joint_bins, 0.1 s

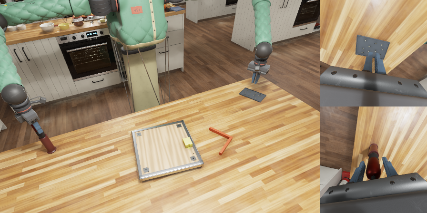R joints 65 93 -91 105 -96 65 73, 527 -719 172, 0 0 -100, 87 50 -1, 50. L joints 82 78 -112 109 78 -62 -32, 602 549 119, 0 0 -100, -91 -41 0, 9. Torso joints 814. Base. Camera 1390 -357 821, -74 24 -63, 36 93 -7

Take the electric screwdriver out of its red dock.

128 128 128 128 128 128 128 116 128 128 128 128 128 128 128 22 128 128 128 128
